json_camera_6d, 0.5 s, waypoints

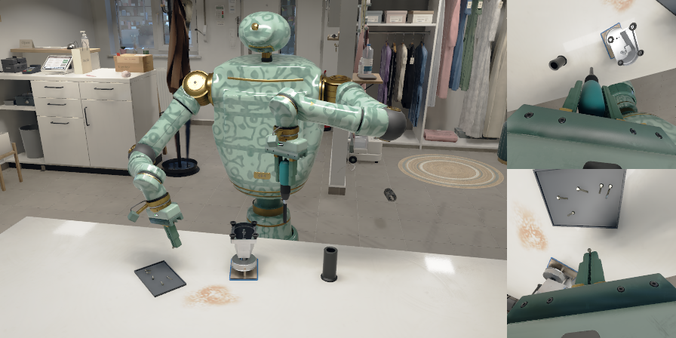R -230 218 1300, 31 91 28, -69 1 72, 2. L 89 28 1223, 1 94 34, -75 -22 62, 34. Base. Camera 735, 0 -94 -35
{"right": {"position": [-0.230, 0.218, 1.300], "rotation": [-0.653, 0.418, -0.632, -0.691, 0.012, 0.723], "gripper": 0.002}, "left": {"position": [0.089, 0.028, 1.223], "rotation": [-0.657, 0.267, -0.705, -0.754, -0.219, 0.620], "gripper": 0.034}, "base": [0.000, 0.000, 0.000]}

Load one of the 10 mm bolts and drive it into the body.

{"right": {"position": [-0.217, 0.200, 1.311], "rotation": [-0.880, 0.475, -0.008, -0.117, -0.202, 0.972], "gripper": 0.000}, "left": {"position": [-0.016, -0.002, 1.265], "rotation": [-0.651, 0.270, -0.709, -0.759, -0.230, 0.609], "gripper": 0.024}, "base": [0.000, 0.000, 0.000]}
